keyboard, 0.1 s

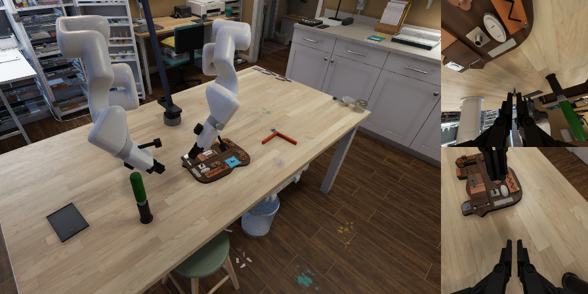R -233 709 732, 64 75 18, 28 -1 -96, 8. L -94 689 806, -56 79 -24, 15 -18 -97, 6. Camera 826, 2 63 78, 100 -2 0

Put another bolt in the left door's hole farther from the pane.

R> a19 f4 s12 i2 e8 j2 L> d5 f4 w11 k3 e8 l5 x6
